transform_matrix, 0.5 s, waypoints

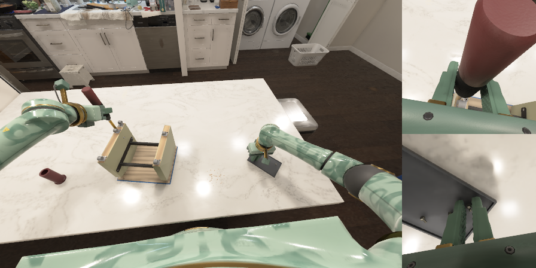R 435 -320 16, 0 0 -100, 2 100 0, 10. L 565 322 295, 78 -11 -62, -14 -99 0, 29. Base. Camera 116 -8 680, 61 -6 -79, -11 -99 0
right matrix: -1.000 0.017 0.000 0.435 0.017 1.000 -0.002 -0.320 0.000 -0.002 -1.000 0.016; gripper: 0.010
left matrix: 0.612 -0.139 0.779 0.565 -0.086 -0.990 -0.109 0.322 0.786 0.000 -0.618 0.295; gripper: 0.029
base: 0.000 0.000 0.000

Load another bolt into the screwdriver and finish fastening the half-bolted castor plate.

right matrix: -0.999 0.038 -0.001 0.433 0.038 0.999 -0.001 -0.321 0.001 -0.001 -1.000 0.022; gripper: 0.007
left matrix: 0.616 -0.140 0.775 0.566 -0.086 -0.990 -0.110 0.322 0.783 0.001 -0.622 0.290; gripper: 0.000
